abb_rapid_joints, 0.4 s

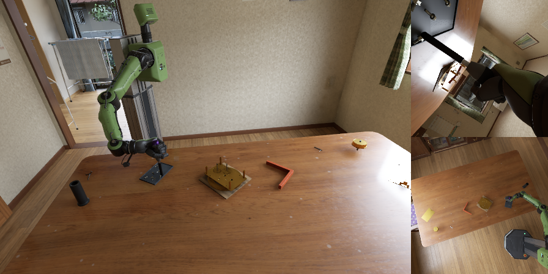R joints -12 67 47 65 -26, 449 -641 916, 95 -30 -4, 30 95 -4, 0, tips 35 62 104, 20 36 70, 6 35 70, -9 32 63. Torso joints 663. Base. Camera 879 -1303 1440, -30 81 -51, 95 31 -6
MoveAbsJ [-12.2,66.6,46.5,64.5,-26.3], vmax, fine, tool0;
g_MoveTo 0.0;
Set_thumb [35.3,62.3,103.5];
Set_index [19.9,36.0,70.2];
Set_middle [5.9,34.9,69.6];
Set_ring [-8.8,32.3,63.0];
Set_torso [662.9];
Set_base [0.0,0.0,0.0];

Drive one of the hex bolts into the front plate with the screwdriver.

MoveAbsJ [-11.1,66.0,45.0,63.6,-26.2], vmax, fine, tool0;
Set_thumb [33.7,64.8,102.5];
Set_index [21.6,45.8,56.4];
Set_middle [5.9,42.9,58.6];
Set_ring [-9.6,43.3,54.0];
Set_torso [665.8];
